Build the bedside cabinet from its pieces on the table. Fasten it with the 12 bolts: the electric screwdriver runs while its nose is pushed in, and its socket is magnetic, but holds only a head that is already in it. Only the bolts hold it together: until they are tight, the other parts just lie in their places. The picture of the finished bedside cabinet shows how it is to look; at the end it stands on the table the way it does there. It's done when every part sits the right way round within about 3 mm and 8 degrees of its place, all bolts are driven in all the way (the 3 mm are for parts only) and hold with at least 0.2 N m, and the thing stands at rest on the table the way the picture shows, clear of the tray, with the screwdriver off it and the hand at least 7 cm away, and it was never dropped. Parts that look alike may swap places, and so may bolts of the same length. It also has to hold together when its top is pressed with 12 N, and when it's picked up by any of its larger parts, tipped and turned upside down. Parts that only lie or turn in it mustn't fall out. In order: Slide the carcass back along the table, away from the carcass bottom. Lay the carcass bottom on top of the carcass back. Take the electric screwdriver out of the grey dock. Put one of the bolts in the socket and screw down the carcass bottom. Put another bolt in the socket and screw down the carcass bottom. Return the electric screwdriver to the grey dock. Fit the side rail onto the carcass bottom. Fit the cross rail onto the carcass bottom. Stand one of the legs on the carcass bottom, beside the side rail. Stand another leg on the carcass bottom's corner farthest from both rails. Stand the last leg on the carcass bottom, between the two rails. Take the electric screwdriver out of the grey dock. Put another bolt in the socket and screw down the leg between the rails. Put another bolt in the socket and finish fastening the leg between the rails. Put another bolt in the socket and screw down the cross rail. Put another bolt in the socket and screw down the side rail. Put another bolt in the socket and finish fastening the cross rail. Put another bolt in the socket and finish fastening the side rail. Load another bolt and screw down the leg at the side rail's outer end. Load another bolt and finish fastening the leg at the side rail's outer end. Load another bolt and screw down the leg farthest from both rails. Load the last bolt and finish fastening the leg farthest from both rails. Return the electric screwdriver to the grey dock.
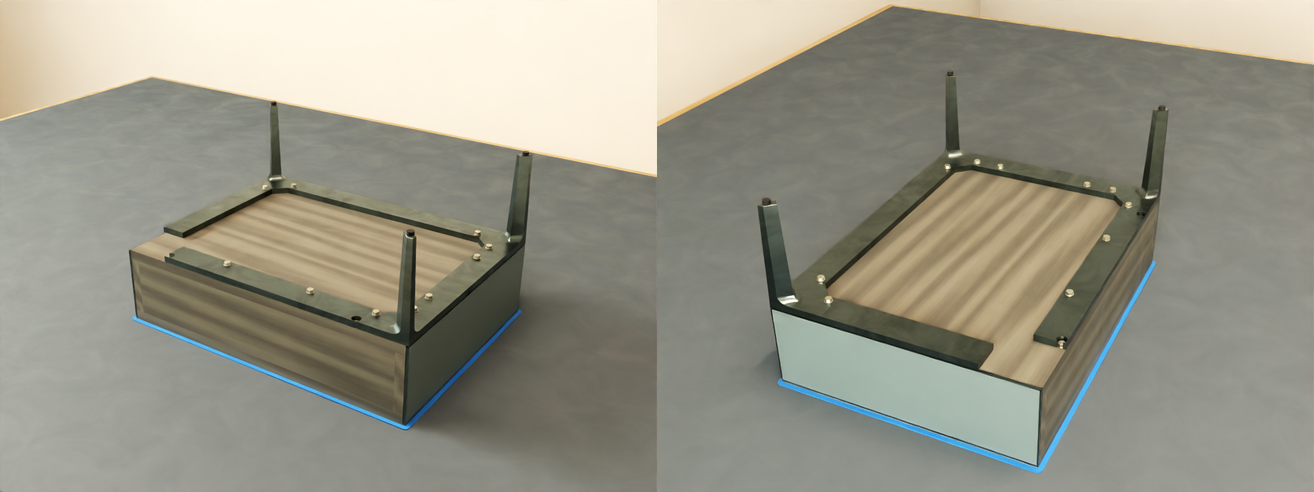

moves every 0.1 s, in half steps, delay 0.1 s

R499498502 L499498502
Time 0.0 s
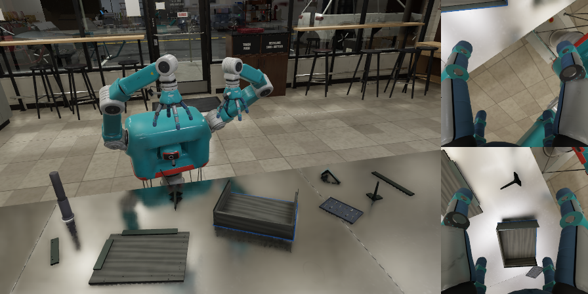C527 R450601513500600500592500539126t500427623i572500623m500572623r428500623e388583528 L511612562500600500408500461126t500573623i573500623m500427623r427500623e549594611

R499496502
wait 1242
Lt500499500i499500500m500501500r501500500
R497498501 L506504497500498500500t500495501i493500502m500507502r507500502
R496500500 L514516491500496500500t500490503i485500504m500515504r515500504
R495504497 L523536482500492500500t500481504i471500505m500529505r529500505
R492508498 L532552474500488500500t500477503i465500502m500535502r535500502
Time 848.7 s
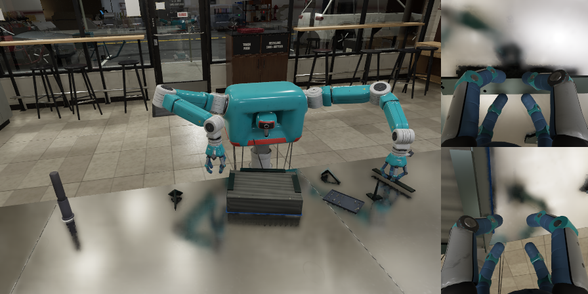C527 R490666528500600500433500574046t500471623i530500623m500530623r470500623e433593569 L698689539500600500592500461032t500522621i524500622m500477621r478500621e698607606

L500480500
L500486500
hold
hold
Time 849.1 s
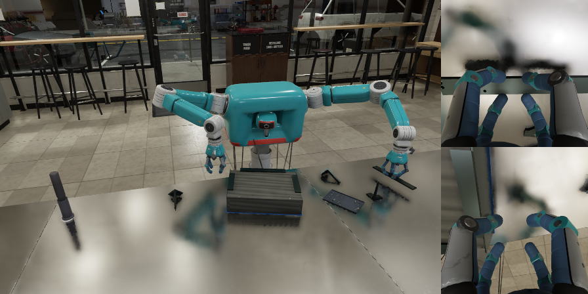C527 R490666528500600500433500574046t500471623i530500623m500530623r470500623e433593569 L698686539500600500592500461032t500522621i524500622m500477621r478500621e698606606

hold
hold
hold
hold
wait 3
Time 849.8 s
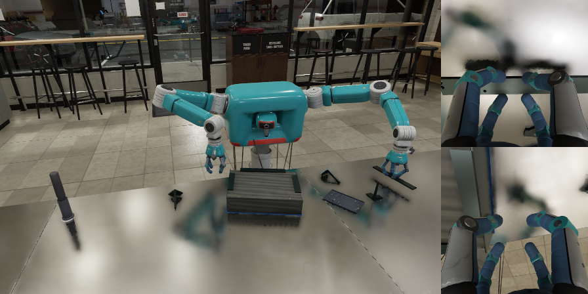C527 R490666528500600500433500574046t500471623i530500623m500530623r470500623e433593569 L698686539500600500592500461032t500522621i524500622m500477621r478500621e698606606

hold
hold
hold
hold
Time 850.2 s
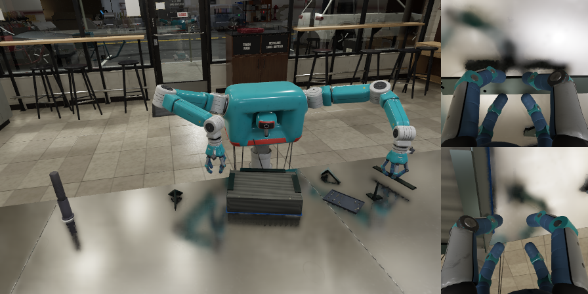C527 R490666528500600500433500574046t500471623i530500623m500530623r470500623e433593569 L698686539500600500592500461032t500522621i524500622m500477621r478500621e698606606

hold
hold
hold
hold
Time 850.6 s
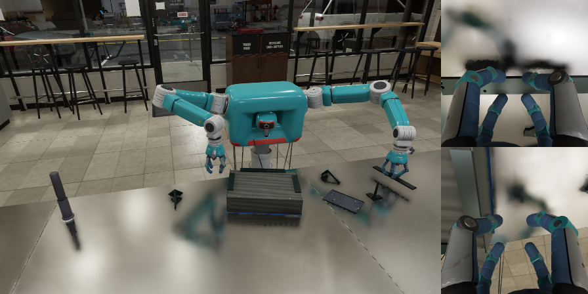C527 R490666528500600500433500574046t500471623i530500623m500530623r470500623e433593569 L698686539500600500592500461032t500522621i524500622m500477621r478500621e698606606

hold
hold
hold
hold
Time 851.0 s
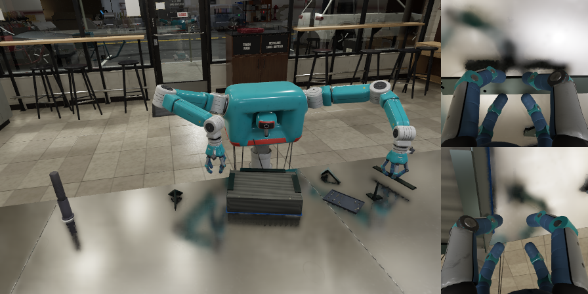C527 R490666528500600500433500574046t500471623i530500623m500530623r470500623e433593569 L698686539500600500592500461032t500522621i524500622m500477621r478500621e698606606

hold
hold
hold
hold
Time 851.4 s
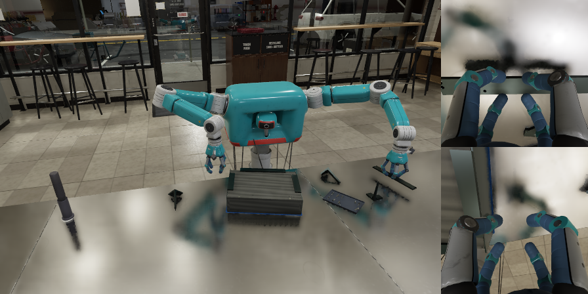C527 R490666528500600500433500574046t500471623i530500623m500530623r470500623e433593569 L698686539500600500592500461032t500522621i524500622m500477621r478500621e698606606

hold
hold
hold
hold
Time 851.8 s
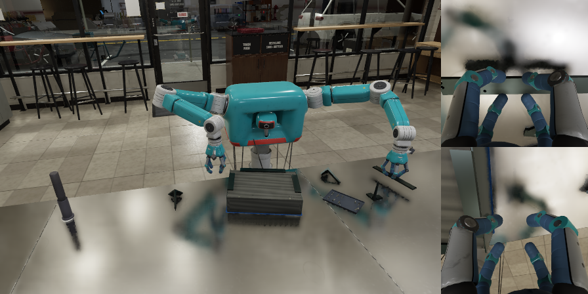C527 R490666528500600500433500574046t500471623i530500623m500530623r470500623e433593569 L698686539500600500592500461032t500522621i524500622m500477621r478500621e698606606

hold
hold
hold
hold
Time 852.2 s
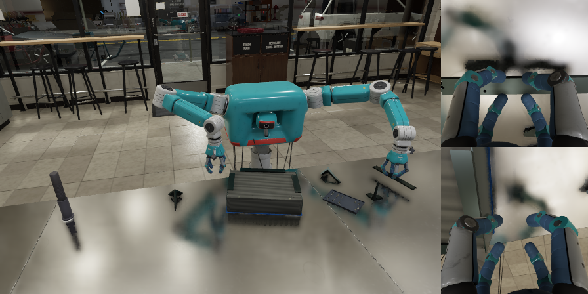C527 R490666528500600500433500574046t500471623i530500623m500530623r470500623e433593569 L698686539500600500592500461032t500522621i524500622m500477621r478500621e698606606

hold
hold
hold
hold
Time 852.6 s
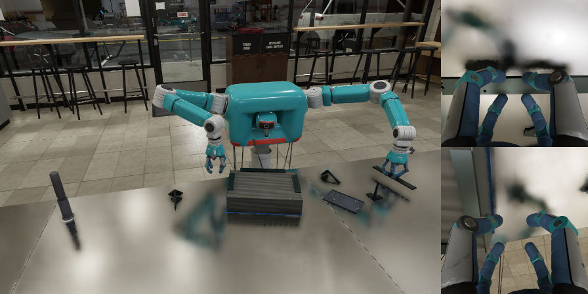C527 R490666528500600500433500574046t500471623i530500623m500530623r470500623e433593569 L698686539500600500592500461032t500522621i524500622m500477621r478500621e698606606

hold
hold
hold
hold
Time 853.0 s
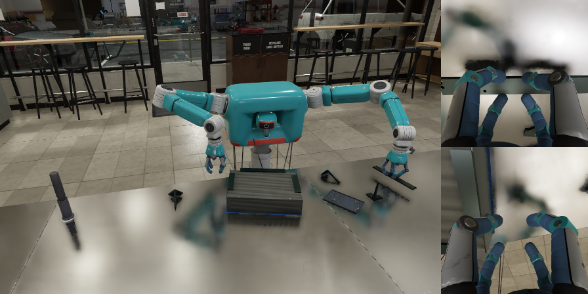C527 R490666528500600500433500574046t500471623i530500623m500530623r470500623e433593569 L698686539500600500592500461032t500522621i524500622m500477621r478500621e698606606

hold
hold
hold
R504496502499500497500 L497492501501500503500
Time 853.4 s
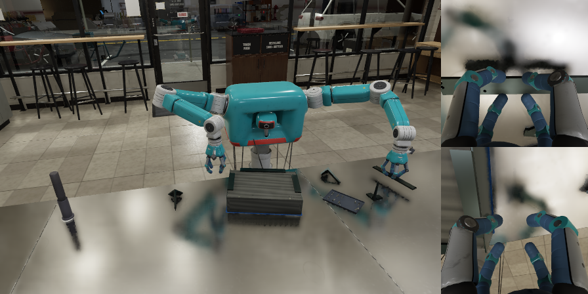C527 R490666528500600500433500574046t500471623i530500623m500530623r470500623e433593569 L698686539500600500592500461032t500522621i524500622m500477621r478500621e698606606

R512494504498500495500 L493486501502498505500
R526492507497500489500t500499500 L483478498504496509500
R541490508493500483500 L472466497508494515500
R552488509491500477500 L463458497511492522500
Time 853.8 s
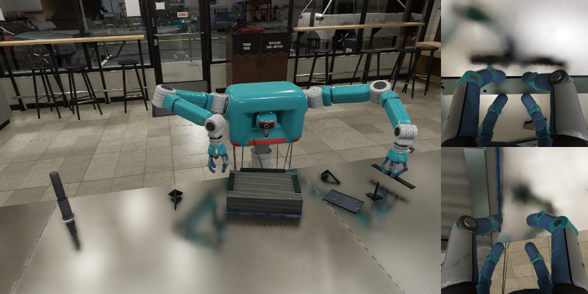C527 R496665529508600497433507574047t500470623i530500623m500530623r470500623e432593569 L694682538492600504593508464032t500522621i524500622m500477621r478500621e698605605

R558486510491500473500 L459454497512490524500
R562486510491500470500 L457452496511490526500
R563486508491500470500 L455450495513490527500
R564486506491500470500i501500500m500501500r499500500e505500496 L455450495514490525500
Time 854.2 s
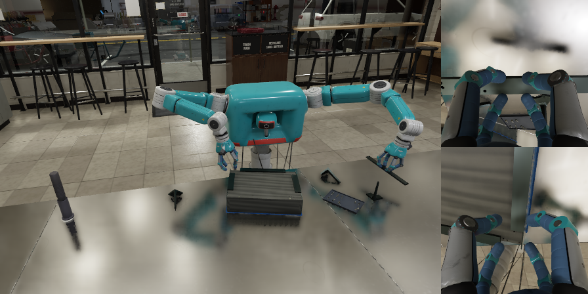C527 R508663530526596492436524573047t500470623i530500623m500530623r470500623e432594569 L686674537475596510592527472032t500522621i524500622m500477621r478500621e697604603

R566486507491500470500 L453452496514490525500
R566484512491500470500 L453452496513490527500
R564484511491500470500 L454452497513488527500
R564484511491500470500t500499500i501500500 L454452497512488524500
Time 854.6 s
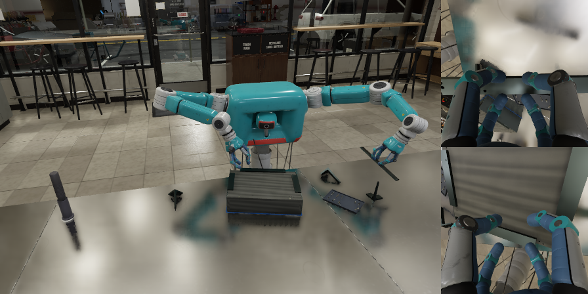C527 R525659532549586485445544570048t500470623i531500623m500531623r469500623e433595567 L674662536453586518585550484032t500522621i524500622m500477621r478500621e694604598

R564486511492500471500 L456454493512490524500
R563486508490500472500 L454456494513490527500
R564488506490500472500 L451464495516490526500
R565488509491502470500t500499500i501500500m500501500r499500500 L446468495516492526500
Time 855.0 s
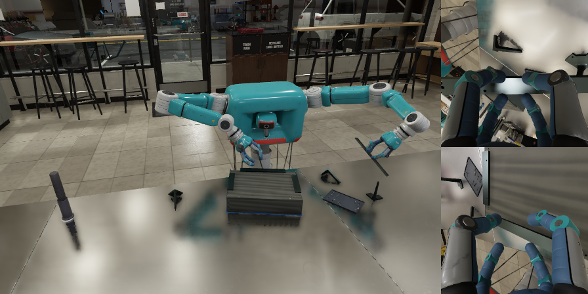C527 R540657534566572479456560567049t500469623i531500623m500531623r469500623e436599562 L663654534436574522575566497032t500522621i524500622m500477621r478500621e693605595

R564488511491500470500 L443470493514492525500e490502481
R563486513491500470500 L440474494517492524500
R562484512491500470500 L438478493517494524500
R565484509491500470500m500501500r499500500 L437484495518496525500
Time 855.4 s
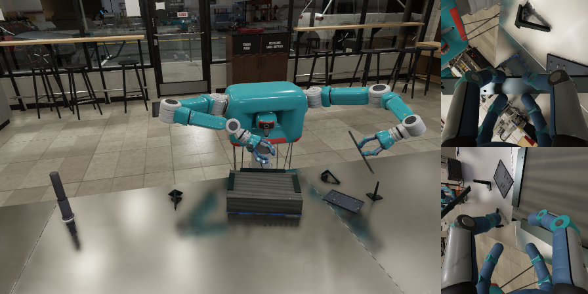C527 R552655536579557476469571563051t500468623i532500623m500532624r468500623e439606558 L651649532424559525563577508032t500522621i524500622m500477621r478500621e691606592

R569484506491500470500 L438486497519496524500
R569484506491502470500 L436488498519496524500
R566484507490502472500 L435490495519496524500
R565484509488500471500t500499500i501500500r499500500 L436490494519496524500
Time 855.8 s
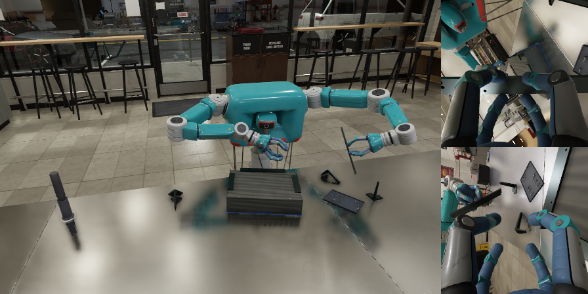C527 R570651537590534472487581558051t500468623i532500623m500533624r467500623e449631550 L635646531413538530545586523032t500522621i524500622m500477621r478500621e688611586

R567486510489500469500 L437490495518496525500
R567490510491502470500 L438486497518496525500
R565490509491502470500 L438486497519496524500
R565492505491500475500t500499500i501500500m500501500 L437486495518496523500
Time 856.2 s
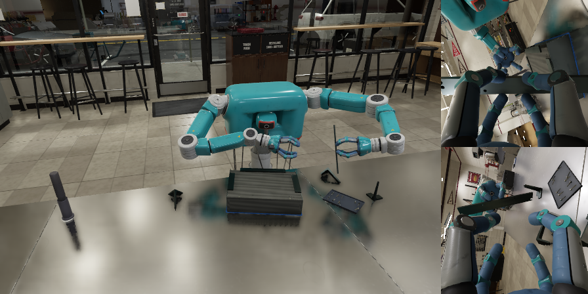C527 R584648539595511470507585552052t500467623i533500623m500533624r467500623e462653551 L621643529407516532528588537032t500522621i524500622m500477621r478500621e685617582

R562494498492500480500 L442488495516496522500
R551494497496500487500 L452490497514498516500
R536496496 L467492499510498512500
R520498497 L480494499
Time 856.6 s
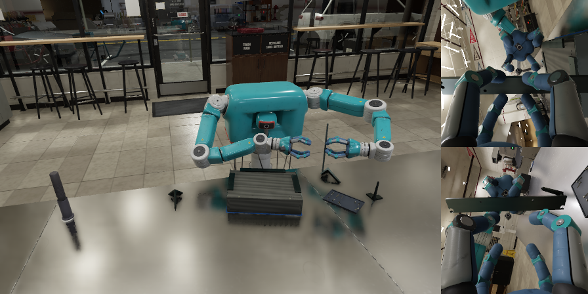C527 R595647538595500470515586549054t500466623i534500623m500533624r467500623e474663553 L611641528405501531516587547032t500522621i524500622m500477621r478500621e682622579

R509498500 L493496501501500503500
hold
hold
hold
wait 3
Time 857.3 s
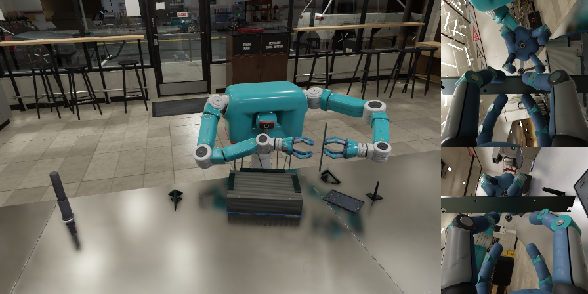C527 R597647538595500470515586549054t500466623i534500623m500533624r467500623e475663552 L610641528405499531515587547032t500522621i524500622m500477621r478500621e682622579

hold
hold
hold
hold
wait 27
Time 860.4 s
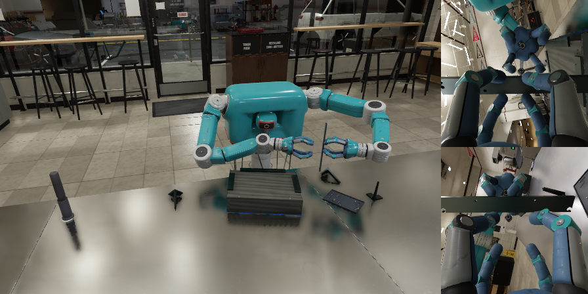C527 R597647538595500470515586549054t500466623i534500623m500533624r467500623e475662552 L610641528405499531515587547032t500522621i524500622m500477621r478500621e682622579

hold
hold
hold
hold
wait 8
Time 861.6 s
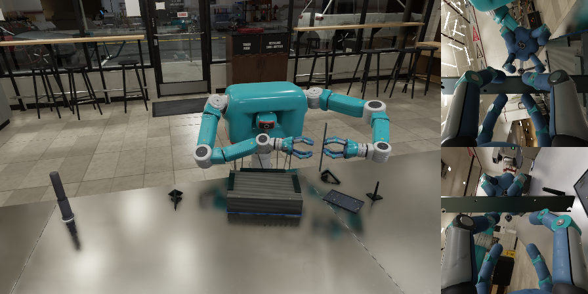C527 R597647538595500470515586549054t500466623i534500623m500533624r467500623e475662552 L610641528405499531515587547032t500522621i524500622m500477621r478500621e682622579

hold
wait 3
R500496500
R502494496
R504494493
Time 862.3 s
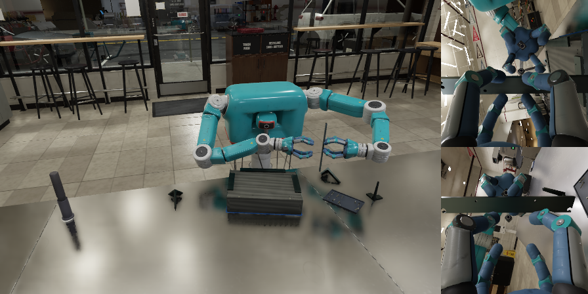C527 R597647537595500470515586549054t500466623i534500623m500533624r467500623e475662552 L610641528405499531515587547032t500522621i524500622m500477621r478500621e682622579

R508494484
R514492478
R518490473497500501500
R521492473
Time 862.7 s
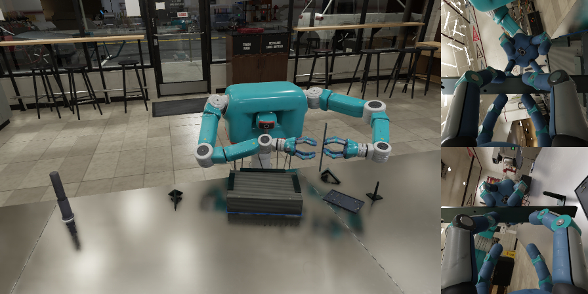C527 R600646532595500470515586548054t500466623i534500623m500533624r467500623e478659550 L610641528405499531515587547032t500522621i524500622m500477621r478500621e682622579

R522494480
R520496488
R516496495
R511496497
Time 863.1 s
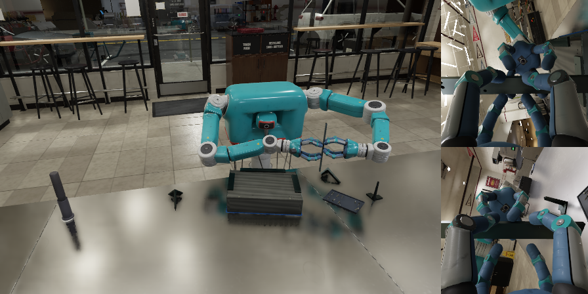C527 R604645529595501470515586548054t500466623i534500623m500533624r467500623e482657548 L610641528405499531515587547032t500522621i524500622m500477621r478500621e682622579

hold
hold
R501498503t500505500i495500500m500495500r505500500
hold
Rt500502500i498500500m500498500r502500500
